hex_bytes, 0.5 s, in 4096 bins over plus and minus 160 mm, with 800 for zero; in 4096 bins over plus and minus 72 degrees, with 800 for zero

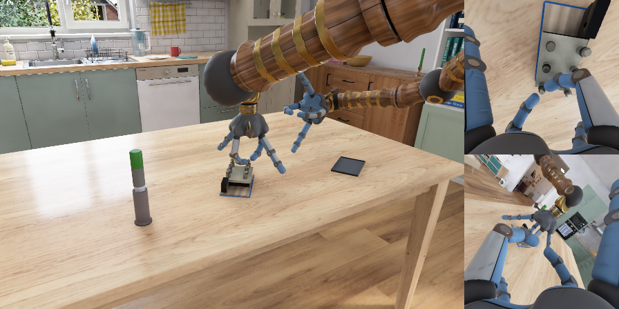R 228 331 1203, -71 0 -71, -71 0 71, 19, tips 0 -19 162, 146 0 157, 0 20 163, -146 0 158. L 60 468 1076, 3 100 2, -71 3 -71, 22, tips 0 21 163, 144 0 159, -1 -20 163, -144 0 159. Base. Camera 524, 0 38 93, 100 0 0

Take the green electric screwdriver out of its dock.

800800800800800800E638008008008008008008008008008008008007F181F711800800800E368008008008008008008008008007F88007F3800800800
